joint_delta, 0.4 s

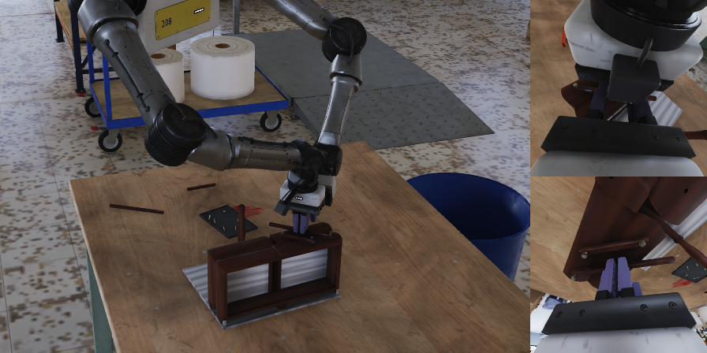R joints 54 20 -92 80 58 -71 -39, 484 -69 179, 0 1 -100, -97 -25 -1, 4. L joints 62 19 -123 77 -113 -22 -1, 478 -43 201, 23 -90 -36, -97 -25 0, 32. Torso joints 584. Base. Camera 1321 -1506 1174, -49 74 -46, 83 56 2

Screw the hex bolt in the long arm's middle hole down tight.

R485491490480490513499496 L500503502506502503496522 T498 B500500500
